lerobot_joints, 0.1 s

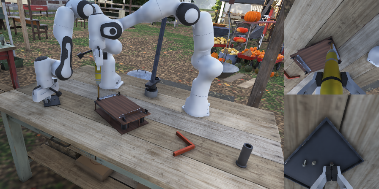R joints -17 27 -1 138 1 14 59, 518 -507 17, 0 0 -100, 98 21 0, 2. L joints 50 19 9 100 -3 62 14, 404 -181 289, 0 1 -100, -72 -70 -1, 34. Camera 1263 511 648, -82 -38 -43, -45 89 8
{"right_j1.pos": -16.9, "right_j2.pos": 27.5, "right_j3.pos": -0.6, "right_j4.pos": 138.4, "right_j5.pos": 1.2, "right_j6.pos": 14.2, "right_j7.pos": 59.5, "right_grip.pos": 2, "left_j1.pos": 49.7, "left_j2.pos": 18.6, "left_j3.pos": 8.9, "left_j4.pos": 100.1, "left_j5.pos": -3.3, "left_j6.pos": 62.0, "left_j7.pos": 14.2, "left_grip.pos": 42}

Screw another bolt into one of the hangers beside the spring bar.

{"right_j1.pos": -16.9, "right_j2.pos": 27.5, "right_j3.pos": -0.6, "right_j4.pos": 138.4, "right_j5.pos": 1.2, "right_j6.pos": 14.2, "right_j7.pos": 59.5, "right_grip.pos": 0, "left_j1.pos": 49.7, "left_j2.pos": 18.5, "left_j3.pos": 9.0, "left_j4.pos": 100.1, "left_j5.pos": -3.3, "left_j6.pos": 62.1, "left_j7.pos": 14.2, "left_grip.pos": 0}
